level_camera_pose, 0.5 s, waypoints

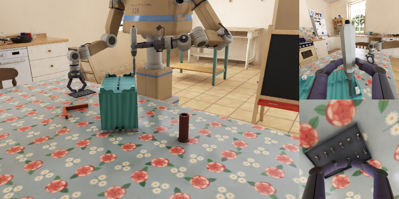R -475 482 1531, 0 100 -1, -96 0 -28, 8, tips 0 -12 130, 0 12 131. L -73 150 1206, -99 7 15, 15 0 99, 23, tips 0 20 145, 0 -19 146. Base. Camera 494, 0 33 94, 100 1 0
R381620633500600499404500472008t500500500i500500500 L482537552401507515515500599023t500500500i500500500 B500500500

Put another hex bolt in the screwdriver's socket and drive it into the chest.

L482538552401507515515500599008t500474489i500538479
